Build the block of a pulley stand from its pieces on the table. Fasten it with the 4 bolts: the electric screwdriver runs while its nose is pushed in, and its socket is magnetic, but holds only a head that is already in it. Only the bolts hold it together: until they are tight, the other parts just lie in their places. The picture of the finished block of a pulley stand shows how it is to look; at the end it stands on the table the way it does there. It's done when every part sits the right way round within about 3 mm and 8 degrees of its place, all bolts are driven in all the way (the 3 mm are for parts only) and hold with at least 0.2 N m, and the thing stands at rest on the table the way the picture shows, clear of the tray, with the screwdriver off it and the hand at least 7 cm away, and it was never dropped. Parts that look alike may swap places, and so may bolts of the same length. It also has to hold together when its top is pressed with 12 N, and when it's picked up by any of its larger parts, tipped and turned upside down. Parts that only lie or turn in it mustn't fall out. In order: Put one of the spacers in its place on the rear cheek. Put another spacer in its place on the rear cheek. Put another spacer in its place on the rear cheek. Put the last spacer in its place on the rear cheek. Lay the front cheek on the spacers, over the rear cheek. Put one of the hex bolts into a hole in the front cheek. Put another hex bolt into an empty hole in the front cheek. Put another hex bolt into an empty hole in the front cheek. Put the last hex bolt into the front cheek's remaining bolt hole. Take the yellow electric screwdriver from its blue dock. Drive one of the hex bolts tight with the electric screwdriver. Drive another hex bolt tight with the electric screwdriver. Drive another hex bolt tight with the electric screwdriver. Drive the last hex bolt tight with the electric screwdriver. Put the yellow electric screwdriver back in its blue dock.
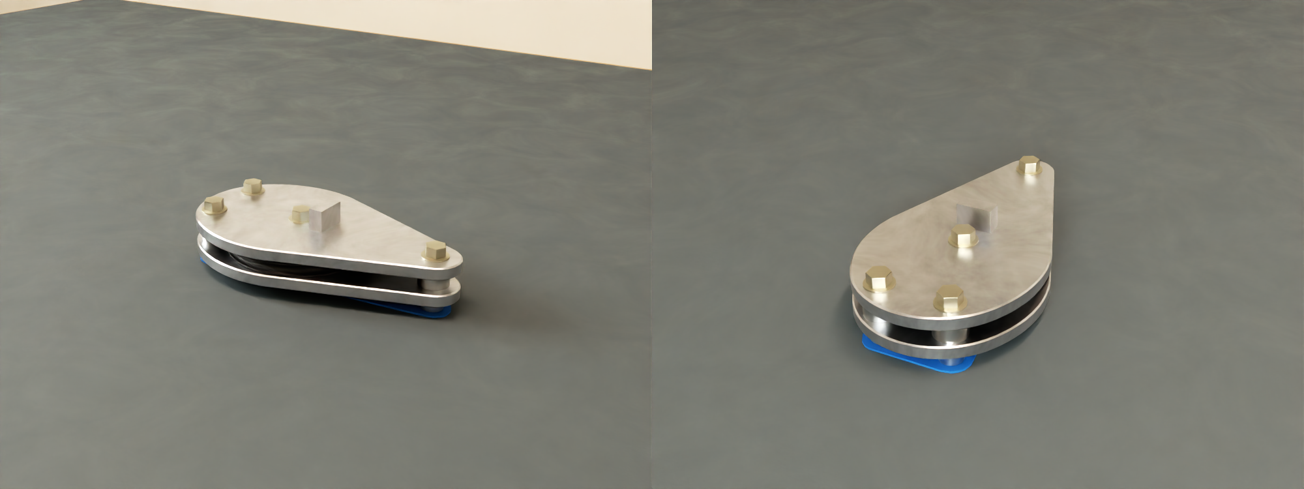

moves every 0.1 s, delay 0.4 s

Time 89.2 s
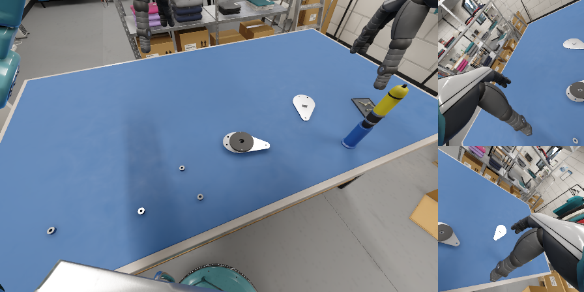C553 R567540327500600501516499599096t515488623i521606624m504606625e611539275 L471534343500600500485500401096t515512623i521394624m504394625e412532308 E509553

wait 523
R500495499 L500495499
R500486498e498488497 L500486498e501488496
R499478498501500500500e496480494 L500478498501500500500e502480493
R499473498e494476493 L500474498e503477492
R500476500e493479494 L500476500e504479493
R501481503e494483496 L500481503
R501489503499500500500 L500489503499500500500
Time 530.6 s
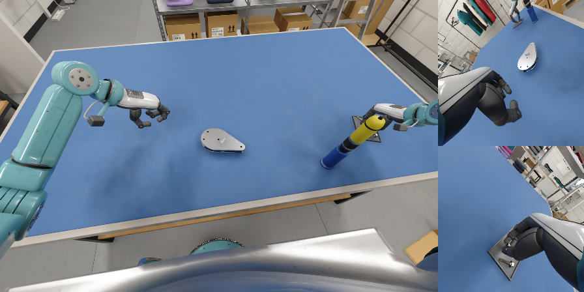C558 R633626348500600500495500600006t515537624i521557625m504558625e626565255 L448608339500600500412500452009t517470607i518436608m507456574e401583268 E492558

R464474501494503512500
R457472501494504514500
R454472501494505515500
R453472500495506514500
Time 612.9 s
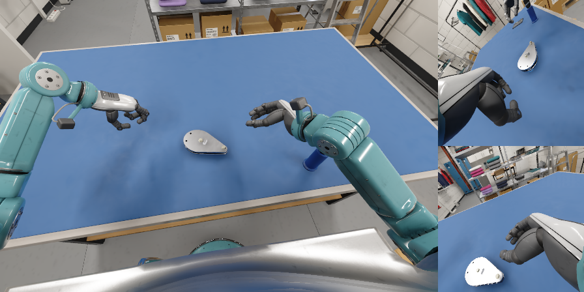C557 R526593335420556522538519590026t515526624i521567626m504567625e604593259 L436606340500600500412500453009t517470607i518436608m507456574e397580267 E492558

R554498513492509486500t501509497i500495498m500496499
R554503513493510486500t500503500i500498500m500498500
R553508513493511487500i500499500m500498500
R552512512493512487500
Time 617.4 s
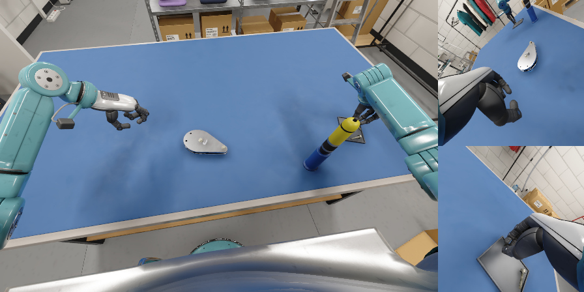C557 R634626360501600500600499506006t515537625i521557625m504558625e608574285 L436606340500600500412500453009t517470607i518436608m507456574e397580267 E492558

hold
Rm500499500
Rt500501500
hold
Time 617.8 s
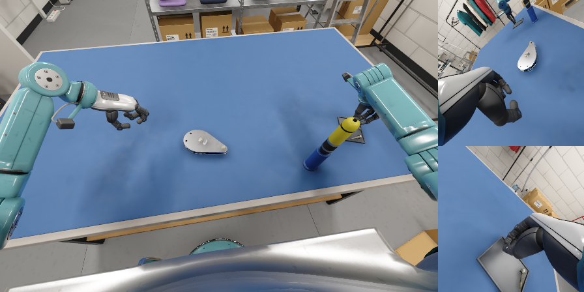C557 R634626360501600500600499506002t515540624i521556624m504558625e608574285 L436606340500600500412500453009t517470607i518436608m507456574e397580267 E492558

Ri500499500
R499500500500499500500
R497500500500493500500t500501500
R496500499500488500500m500499500
R495500499500484500500i500499500
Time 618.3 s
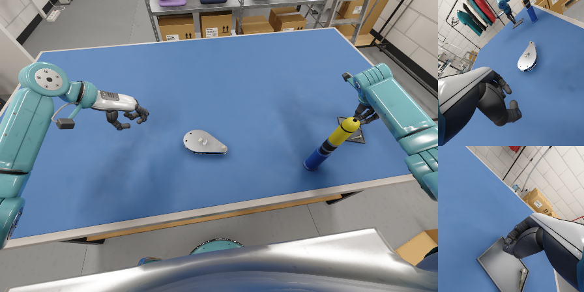C557 R634626360501600500600499506000t515541624i521555625m504557625e608574285 L436606340500600500412500453009t517470607i518436608m507456574e397580267 E492558

R495500499500482500500
R494500499500481500500t500502500e516495485
R494499499500482500500i500499500m500499500
R495499499500483500500
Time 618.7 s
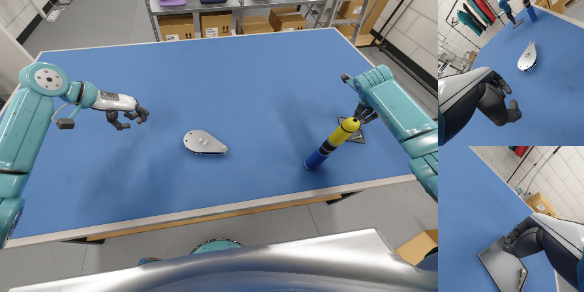C557 R633626360501600500599499514000t515541624i521554625m504557625e610574283 L436606340500600500412500453009t517470607i518436608m507456574e397580267 E492558

R496500500500486500500
R498500500500492501500t500498500i500501500m500501500
Rt500493500i500505500m500504500
Rt500491500i500507500m500506500
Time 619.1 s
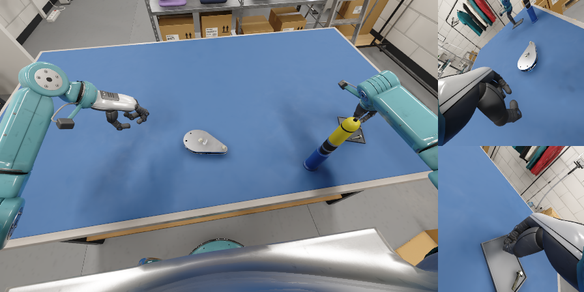C557 R630625360501600500592499540000t515542624i521554625m504556625e615572277 L436606340500600500412500453009t517470607i518436608m507456574e397580267 E492558

hold
hold
R500501500t500497500i500502500m500502500
R501503500m500501500
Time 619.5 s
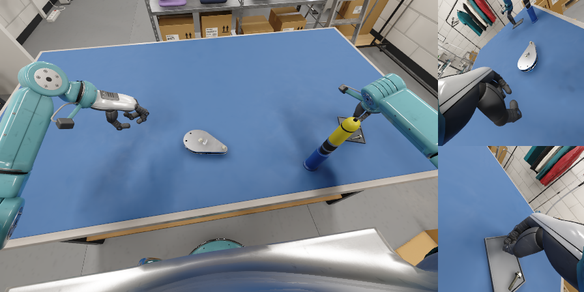C557 R629625360501600500586499551001t515540624i521556625m504557625e618571274 L436606340500600500412500453009t517470607i518436608m507456574e397580267 E492558

R501505500
R501504500
hold
hold
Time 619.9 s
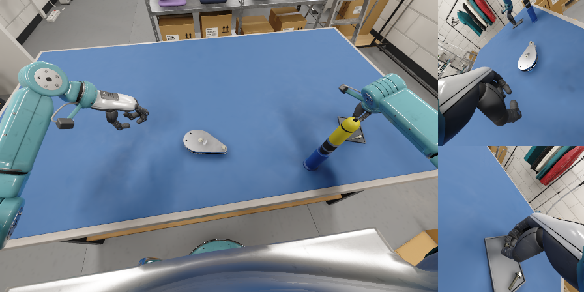C557 R629625360500600500586499551014t515533624i521561625m504562625e618571274 L436606340500600500412500453009t517470607i518436608m507456574e397580267 E492558

hold
hold
hold
R500501500
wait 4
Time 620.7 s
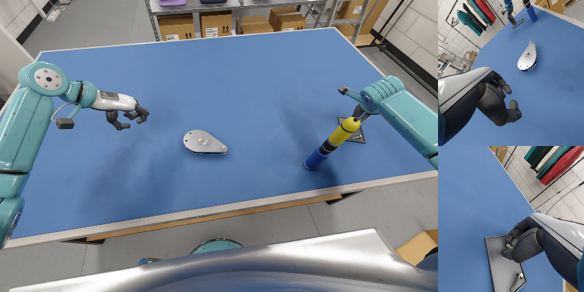C558 R631631362500600500585499553016t515531624i521562625m504562625e620576276 L438610339500600500413500451009t517470607i518436608m507456574e400584265 E492558

hold
hold
R500501500
hold
R500502500
R500501500
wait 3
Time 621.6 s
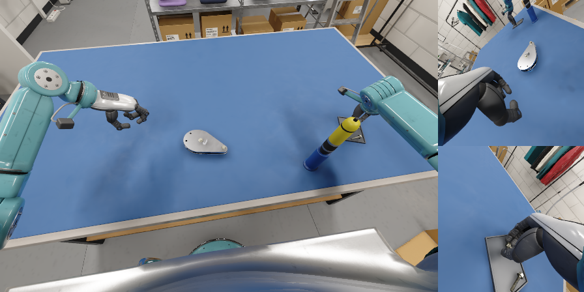C557 R630627360500600500586499551016t515531624i521562625m504562625e617572274 L436606340500600500412500453009t517470607i518436608m507456574e397580267 E492558

hold
hold
R500501500
R500502500
hold
Rt500499501
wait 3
R500502500
R500501500t500502500m500499500
Rt500505500i500496500m500495500
hold
Ri500496500
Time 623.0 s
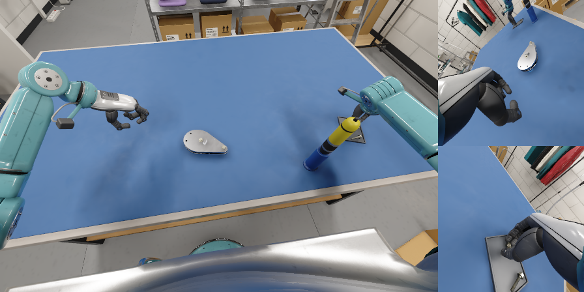C557 R630627360500600500586499551016t515531625i521562625m504562625e617572274 L436606340500600500412500453009t517470607i518436608m507456574e397580267 E492558

Rt500505499i500499500
R500501500t500506498i500499499
Rm500499499
R500501500i500498500m500498499
R500502500
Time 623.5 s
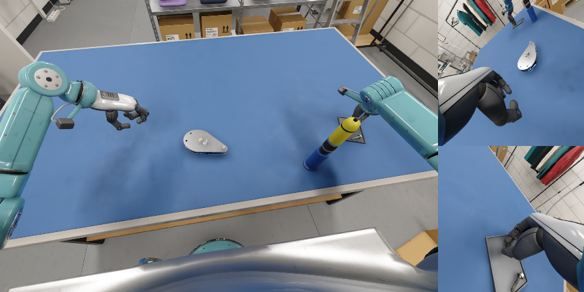C557 R630627360500600500586500551008t515535625i521559625m504558625e617572274 L436606340500600500412500453009t517470607i518436608m507456574e397580267 E492558

hold
R500503500
hold
hold
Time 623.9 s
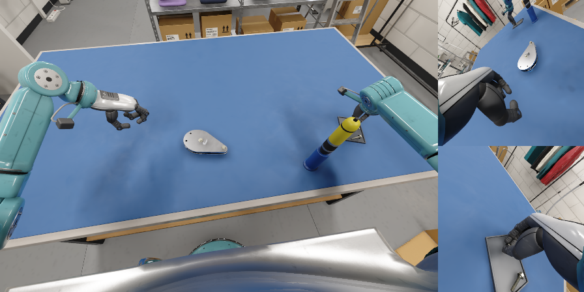C558 R631632362500600500585499553006t515538624i521558625m504558625e620576276 L438610339500600500413500451009t517470607i518436608m507456574e400584265 E492558

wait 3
Rm500497499
hold
Ri500499499
hold
hold
Rt500502500
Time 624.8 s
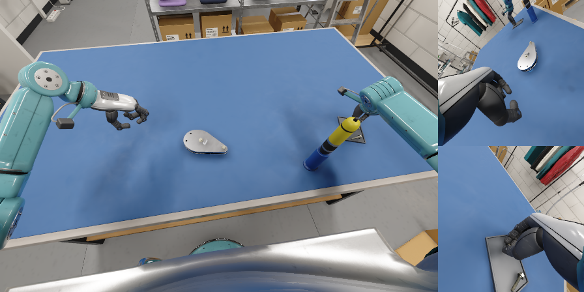C557 R630627360500600501586499551005t515538624i521558625m504558625e617572274 L436606340500600500412500453009t517470607i518436608m507456574e397580267 E492558

Rm501498499
hold
hold
R500503500
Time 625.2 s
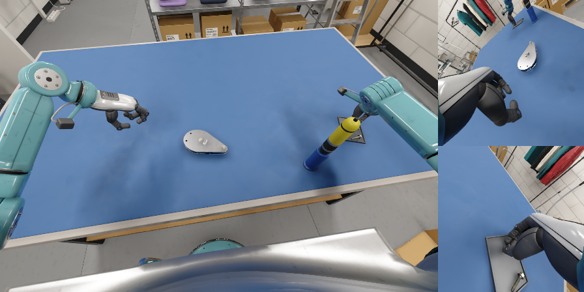C557 R630627360500600501586499551005t515538624i521558625m504558625e617572274 L436606340500600500412500453009t517470607i518436608m507456574e397580267 E492558

hold
hold
hold
hold
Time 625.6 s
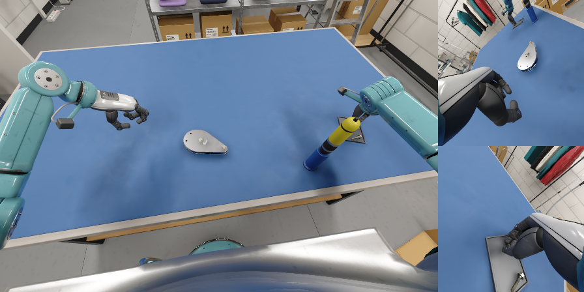C557 R630627360500600501586499551005t515538624i521558625m504558625e617572274 L436606340500600500412500453009t517470607i518436608m507456574e397580267 E492558

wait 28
Rm500497499
hold
hold
hold
hold
hold
hold
hold
hold
hold
hold
hold
hold
hold
hold
hold
hold
R500502500
R500501500
R500500500
R500499500
R500498500
R500496500
R499491500
R499485499
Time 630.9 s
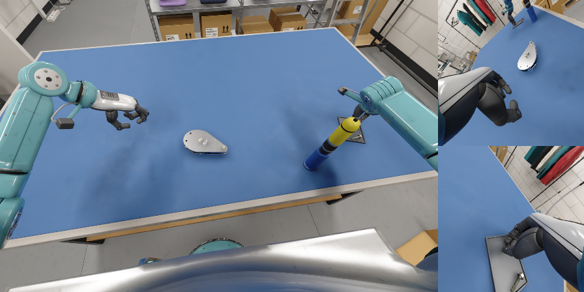C558 R631631362500600500585500553005t515537624i521557625m504558625e620576276 L438610339500600500413500451009t517470607i518436608m507456574e400584265 E492558

R492481498500498501500
R484479496499496503500
R471478493498494505500
R461477491496493507500
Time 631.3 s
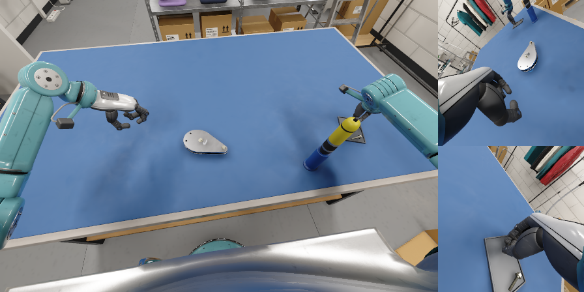C558 R631629362500600500585499553005t515537625i521557625m504558625e620575276 L438610339500600500413500451009t517470607i518436608m507456574e400584265 E492558

R455475489496492508500
R454475489496491508500e501494503
R454477487496491509500t500503499
R454478486496491509500
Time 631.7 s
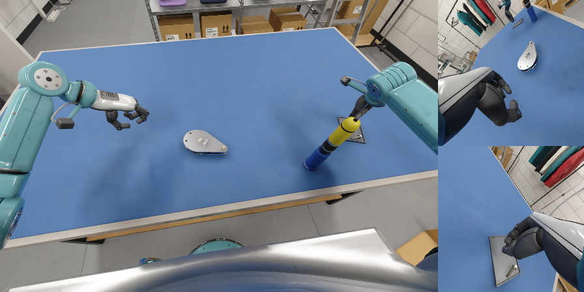C558 R622620360496600499581504558005t515537625i521557625m504558625e623573275 L438610339500600500413500451009t517470607i518436608m507456574e400584265 E492558

R453480484497491510500
R452481483499490512500
R453482482500490513500
R455483481501490514500
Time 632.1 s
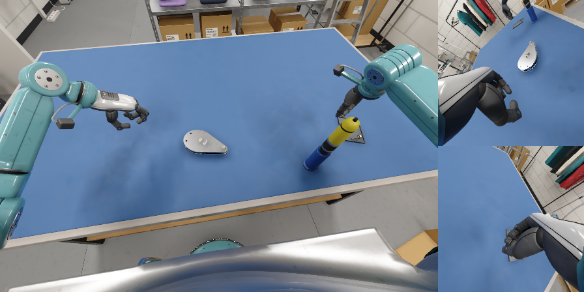C557 R601606353485599492574517566005t515537624i521557625m504558625e620567274 L436606340500600500412500453009t517470607i518436608m507456574e397580267 E492558

R454484480501490514500
R453485479501490514500
R452487478502490514500
R453490478504490515500
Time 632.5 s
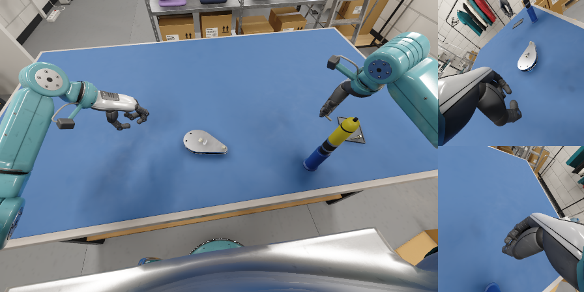C557 R581598345471595489560528575005t516537624i521557625m504558625e619568274 L436606340500600500412500453009t517470607i518436608m507456574e397580267 E492558

R453493478506489516500
R452496479506489517500
R452498480506488517500
R451498482507488517500
